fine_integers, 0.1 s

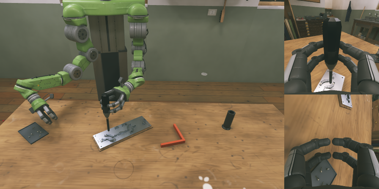R 481 -359 59, 56 54 -63, 72 5 69, 3, tips 18 -10 131, 18 9 131, -18 9 131, -18 -9 131. L 607 -70 213, 68 -72 -12, -72 -69 2, 27, tips 18 21 146, 18 -22 146, -18 -22 146, -18 21 146. Base. Camera 1292 -64 717, -81 20 -55, 23 97 1
48071,-35934,5938,16275,21727,12751,260,1817,-958,13092,1842,902,13072,-1842,906,13083,-1842,-919,13110,60660,-6962,21303,18595,-7765,16373,2683,1834,2074,14581,1842,-2209,14596,-1842,-2196,14557,-1842,2091,14565,0,0,0

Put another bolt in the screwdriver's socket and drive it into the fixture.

47523,-37374,5733,13121,23872,10519,509,1816,-974,13115,1842,1023,13096,-1842,1056,13059,-1842,-965,13119,61348,-5162,20223,18760,-7734,16673,1239,1845,-837,13177,1942,2177,11997,-1742,2103,11957,-1742,-2115,12163,0,1,0
